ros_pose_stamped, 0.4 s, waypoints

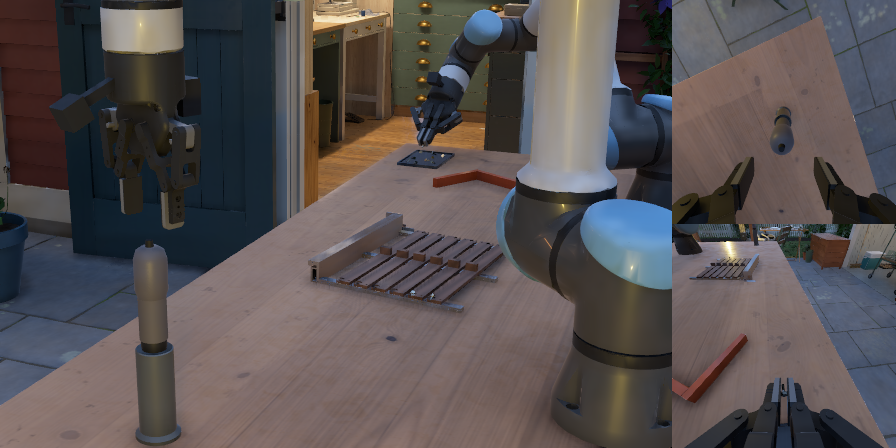R 586 -608 78, 11 79 -61, 99 -13 1, 6. L 511 643 256, 0 0 -100, 92 -39 -1, 63. Camera 13 1418 513, 35 -89 -29, -93 -37 1
right_pose: {position: {x: 0.5861, y: -0.6078, z: 0.0779}, orientation: {x: -0.673, y: -0.591, z: -0.336, w: 0.290}}
right_gripper: {position: 0.0059}
left_pose: {position: {x: 0.5110, y: 0.6428, z: 0.2555}, orientation: {x: -0.834, y: -0.552, z: 0.001, w: 0.002}}
left_gripper: {position: 0.0626}

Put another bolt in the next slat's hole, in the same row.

right_pose: {position: {x: 0.5518, y: -0.4606, z: 0.0819}, orientation: {x: -0.704, y: -0.618, z: -0.267, w: 0.226}}
right_gripper: {position: 0.0001}
left_pose: {position: {x: 0.5110, y: 0.6427, z: 0.2556}, orientation: {x: -0.834, y: -0.551, z: 0.001, w: 0.002}}
